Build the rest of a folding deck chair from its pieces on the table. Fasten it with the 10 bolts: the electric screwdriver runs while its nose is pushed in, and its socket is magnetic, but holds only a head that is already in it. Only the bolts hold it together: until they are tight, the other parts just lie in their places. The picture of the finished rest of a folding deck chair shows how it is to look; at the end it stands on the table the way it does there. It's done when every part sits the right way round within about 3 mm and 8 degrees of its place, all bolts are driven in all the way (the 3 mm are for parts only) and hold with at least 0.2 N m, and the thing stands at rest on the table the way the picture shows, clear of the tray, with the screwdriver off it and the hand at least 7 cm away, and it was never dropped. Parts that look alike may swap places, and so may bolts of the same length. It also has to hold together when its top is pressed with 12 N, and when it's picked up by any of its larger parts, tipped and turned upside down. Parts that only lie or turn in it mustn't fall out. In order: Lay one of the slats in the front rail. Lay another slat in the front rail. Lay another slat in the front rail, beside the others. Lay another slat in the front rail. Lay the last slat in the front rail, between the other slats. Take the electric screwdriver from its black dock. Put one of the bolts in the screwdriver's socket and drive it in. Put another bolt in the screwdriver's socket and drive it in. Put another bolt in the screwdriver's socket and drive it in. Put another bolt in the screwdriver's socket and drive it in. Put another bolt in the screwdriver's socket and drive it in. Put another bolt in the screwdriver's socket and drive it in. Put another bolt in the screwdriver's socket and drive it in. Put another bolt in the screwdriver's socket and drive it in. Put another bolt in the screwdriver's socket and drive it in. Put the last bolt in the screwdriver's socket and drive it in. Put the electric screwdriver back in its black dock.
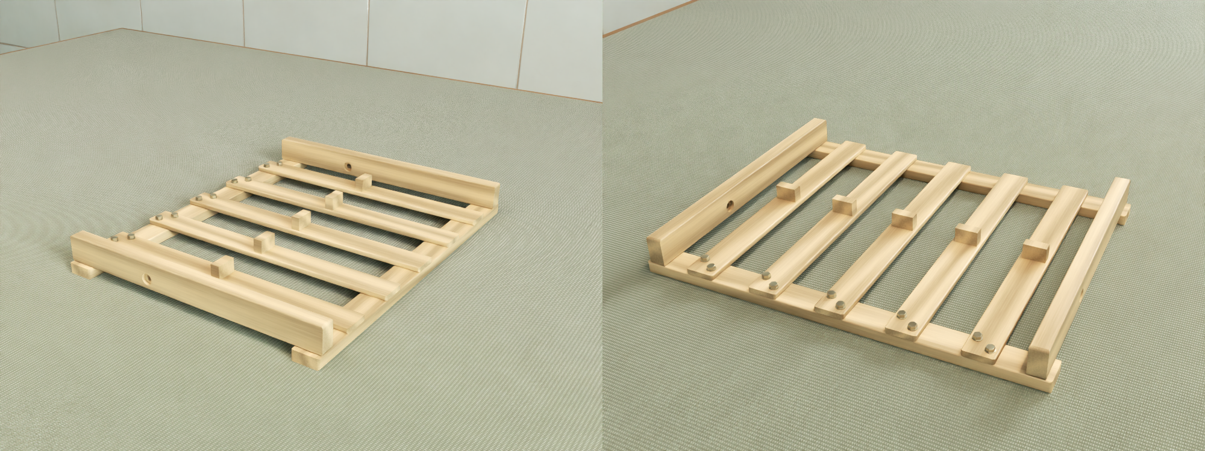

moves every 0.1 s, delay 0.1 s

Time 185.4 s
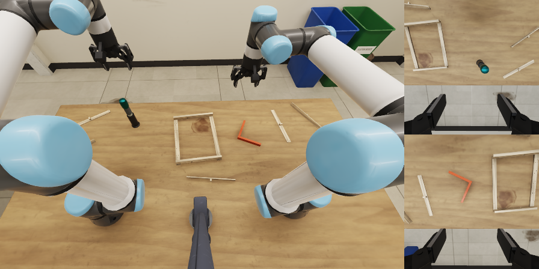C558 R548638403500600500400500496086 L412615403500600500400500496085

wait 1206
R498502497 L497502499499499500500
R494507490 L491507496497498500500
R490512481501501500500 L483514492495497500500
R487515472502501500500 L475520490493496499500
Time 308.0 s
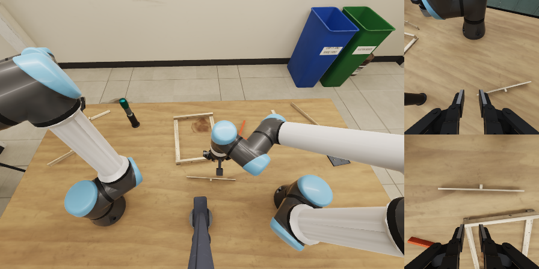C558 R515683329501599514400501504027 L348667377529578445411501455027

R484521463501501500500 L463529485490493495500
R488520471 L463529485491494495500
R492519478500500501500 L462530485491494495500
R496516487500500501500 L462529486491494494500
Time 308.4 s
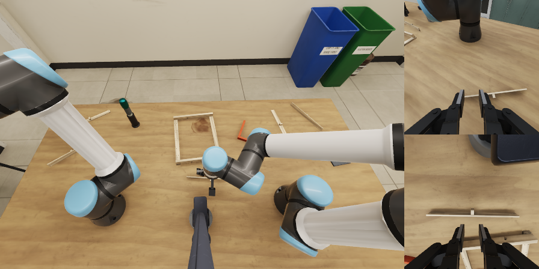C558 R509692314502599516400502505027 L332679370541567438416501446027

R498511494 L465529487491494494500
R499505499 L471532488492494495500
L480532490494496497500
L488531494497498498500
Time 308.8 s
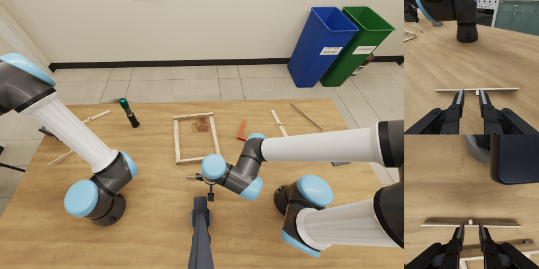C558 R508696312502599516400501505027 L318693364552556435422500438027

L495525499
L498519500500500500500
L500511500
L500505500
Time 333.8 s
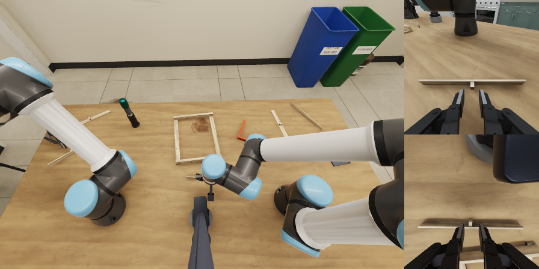C558 R509699312502599516400501505027 L318705361553554435422500437027

R501512502500501500500 L505506494
R501510502 L504504495
R501509501 L503503496
R501509501 L503503496
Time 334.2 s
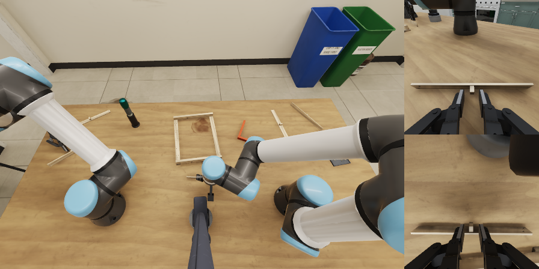C558 R509704313502599515400501506027 L319707359553554435422500437027

R501509501 L503503496500500500473
R501508501
R501506501
hold
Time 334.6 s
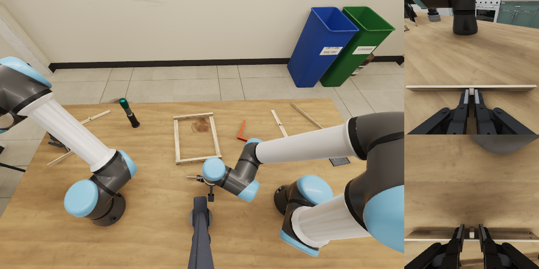C558 R509707314502599516400501506027 L320708357553554435422500437007

hold
hold
R499500500500500500474
hold
R500500500
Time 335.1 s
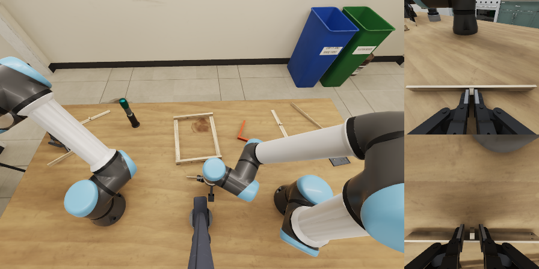C558 R509708314502599516400501506021 L320708357553554435422500437007

hold
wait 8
L500499500
R500493500 L500492500
R501484500 L499483501501501501500
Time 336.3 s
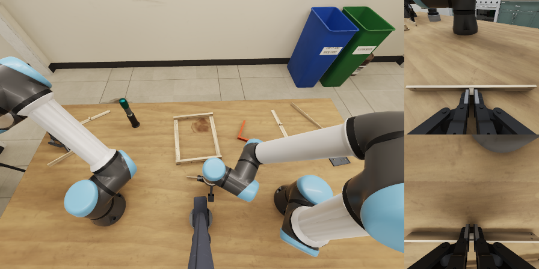C558 R509707313502599515400501506007 L320707357553554435422500437007

R504473504500504500500 L499477500507504505500
R509467511500509500500 L500475497514508510500
R520474521500517500500 L500482495521512515500
R531488530500525499500 L501494494527514517500
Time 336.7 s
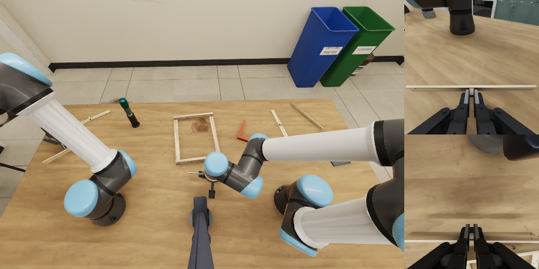C558 R511697316502599516401500512007 L320699357545564438419501442007

R537497534500529499500 L502500494531515517500
R537501532500530499500 L502500495532516516500
R537501532501530499500 L502499494534516515500
R534501531501528498500 L503499494534516512500
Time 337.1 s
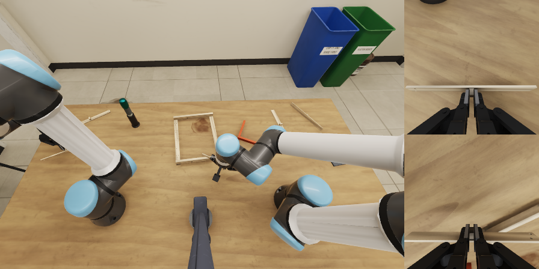C558 R526694329507599513413500550007 L320698355516593466408502461007

R529500527500524498500 L504499494534516510500
R523500521500520499500 L503499495535515508500
R518502516501515499500 L503498495534515505500
R514505512501511499500 L503498495532514503500
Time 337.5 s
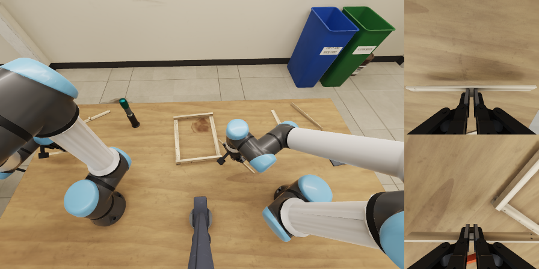C558 R538694340512599509437501577007 L322697352499599515401501485007

R510509508501508499500 L503498496528512501500
R507512505500505499500 L502498497523510500500
R504514503500503500500 L501500497518508499500
R502514501 L501503498513506499500
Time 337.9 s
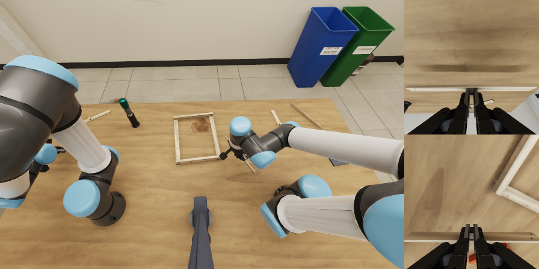C558 R543698344514599508447501585007 L323696351502584554400500504007

R500514500 L501508499510504499500
R499513499 L501513499507503499500
R500511499 L500515499
R500507501 L500515499
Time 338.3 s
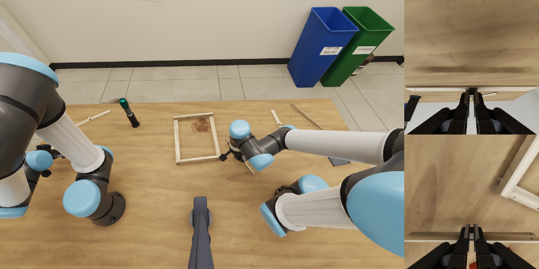C558 R543704344514599508448501586007 L324699350507575566401500511007

R500505501 L500513500
R500503500 L500510501
R501502499 L500505500
R500502499 L500503500
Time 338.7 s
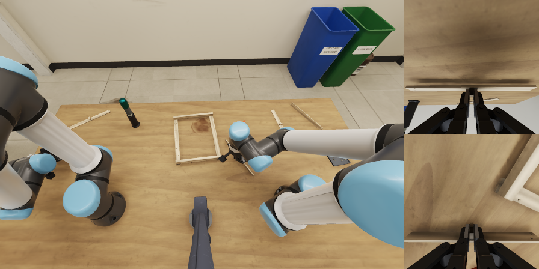C558 R543706345514599508448500585007 L324704350508574566401500511007

R500502500 L500502500
L501502500
R500501501 L501502500501500500500
R500502501500500500519 L500502500
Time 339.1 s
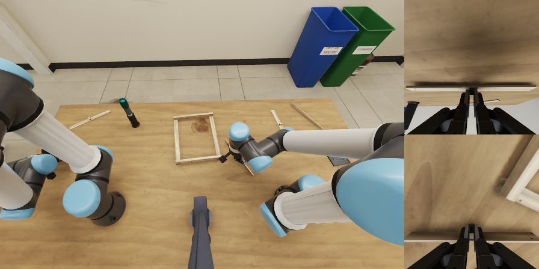C558 R543707345514599508448501585007 L324705350508574566401500511007

L500502500
L500501500500500500519
L500501500
hold
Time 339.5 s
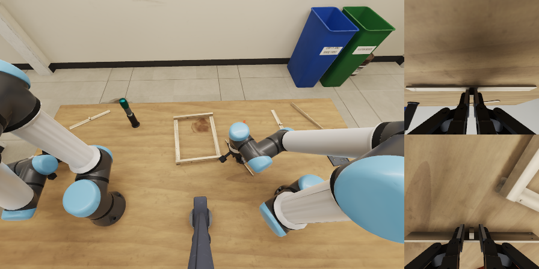C558 R543708345514599508448500585026 L324706350508574567401500511010

hold
hold
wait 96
R499494499502500498500 L500494497
R497487498504500494500 L499486493500500500508
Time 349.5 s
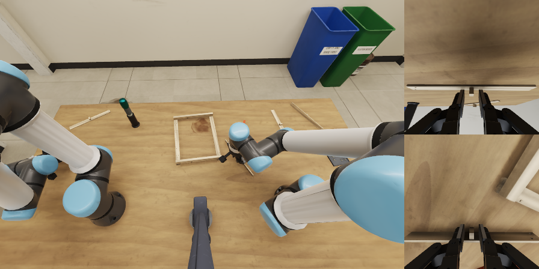C558 R543707345514599508448501586026 L324706350508574567401500511026

R494486496508500487500 L492481491497494500500
R491491495512501478500 L484481491493486500500
R490496495514501475500 L474487495489478499500
R491497496514500477500 L466494499486471498500
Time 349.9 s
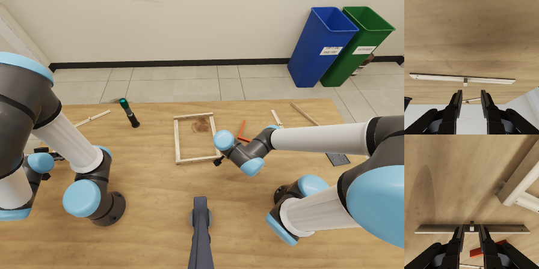C558 R540703343537591521449501586026 L319699346498578562400501497034

R493496497511499482500 L467498501485468497500
R495497497508499487500 L474498500485467496500
R497498498504500492500 L485498499486466494500
L496499498487466492500
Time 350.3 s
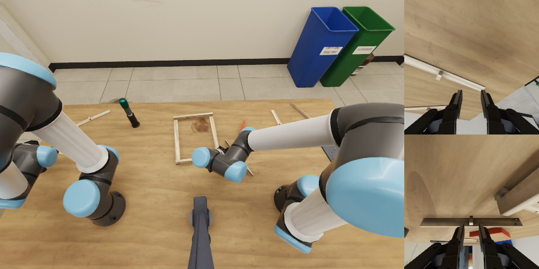C558 R538701342557575535448500585026 L307698346481590538413502452034

R500500500500500500500 L507500500488467491500
L515502504489467489500
R500500500 L521502508491469488500
L526501512492470488500
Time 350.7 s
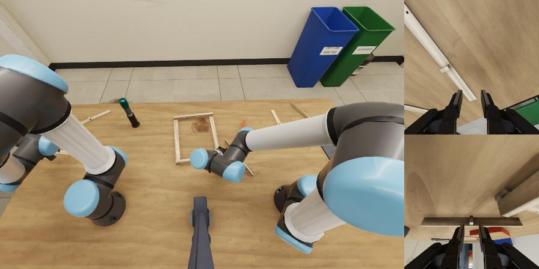C558 R538701342558574535448500585026 L311698347483598513446502416034

L526500512494473489500
L524500510496478490500
L518500507498483491500
L513500505500489494500
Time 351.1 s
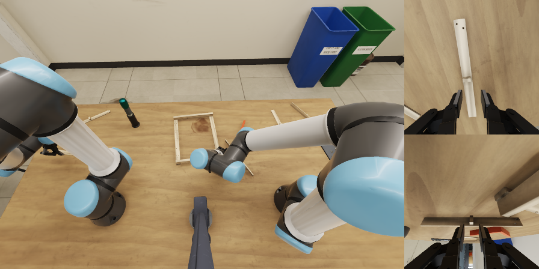C558 R538701342557574535448500585026 L321698351496600500481500402034

L508500504500494496500
hold
hold
hold
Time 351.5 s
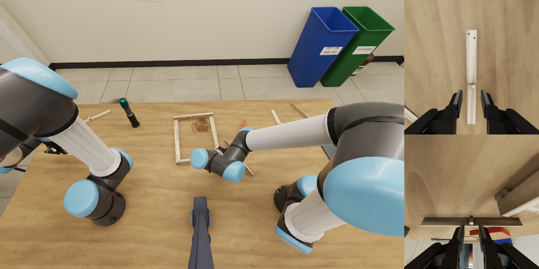C558 R538701342557574535448500585026 L324698353501600500489500401034

hold
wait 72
R503505502 L500505500
R507510504 L500511501
R508511504 L501513500
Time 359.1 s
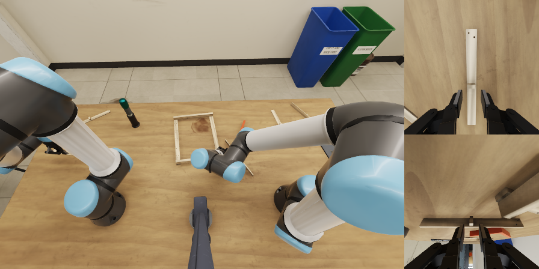C558 R538702342558574535448500586026 L324700353501600500489500401034

R506508503 L500511499
R504506502 L500510499
R504505502 L500510500
R504505501 L501509501
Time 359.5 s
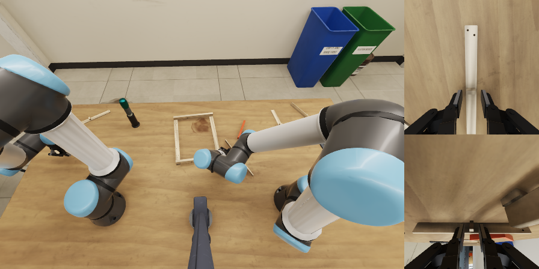C558 R541706343558574535448500586026 L324705353501600500489500401034

R503504501 L501507500
L500504500
L500502500
R500500500
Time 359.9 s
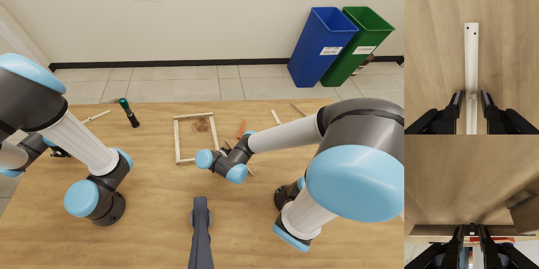C558 R542707344558574535448500585026 L324707353501600500489500401034

R500500500500500500474 L500500500500500500466
hold
hold
hold
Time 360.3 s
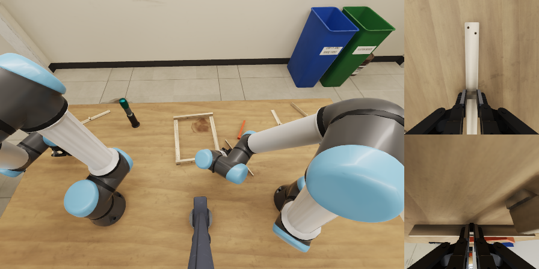C558 R542707344558574535448500585007 L324707353501600500489500401017

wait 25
R501494501499500502500
R501486502497500504500
R503488502492500513500
R504495503486500523500
